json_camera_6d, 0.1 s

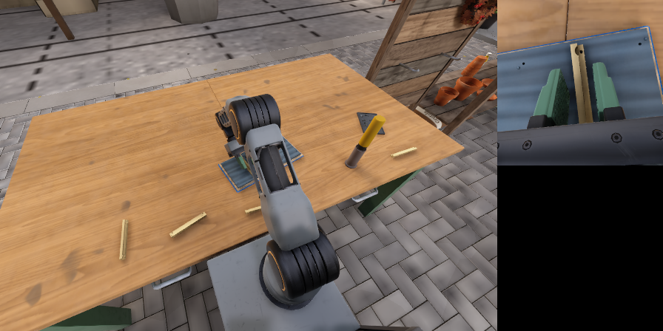R -5 -7 792, 41 90 11, -84 43 -33, 28. Base. Camera 665, 0 -61 -79
{"arm": {"position": [-0.005, -0.007, 0.792], "rotation": [0.345, -0.042, -0.938, -0.842, 0.427, -0.329], "gripper": 0.028}, "base": [0.000, 0.000, 0.000]}

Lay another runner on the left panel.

{"arm": {"position": [-0.009, -0.015, 0.780], "rotation": [0.345, -0.040, -0.938, -0.842, 0.428, -0.328], "gripper": 0.034}, "base": [0.000, 0.000, 0.000]}
